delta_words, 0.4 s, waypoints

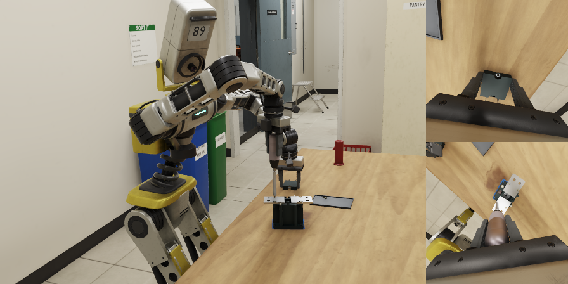R 182 414 1447, 0 100 0, 58 0 -81, 35. L 281 646 1744, 3 99 10, -93 -1 36, 59. Base. Camera 667, -1 25 97, 100 6 0

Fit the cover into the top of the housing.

R left 1 down 10 away 1 tipaway 0 close 13 L right 0 close 12 B500500500
